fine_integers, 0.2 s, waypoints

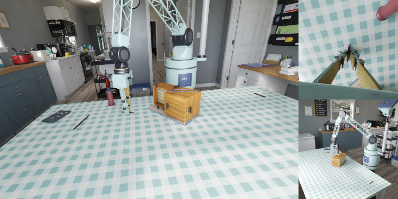R 507 -508 24, 0 0 -100, -94 34 0, 21. Base. Camera 1327 -423 430, -92 7 -39, 10 99 -6
50695,-50775,2446,-18071,25685,-23,2055,0,0,0

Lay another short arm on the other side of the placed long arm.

50722,-50782,2433,-18071,25674,-36,0,-1,14,0
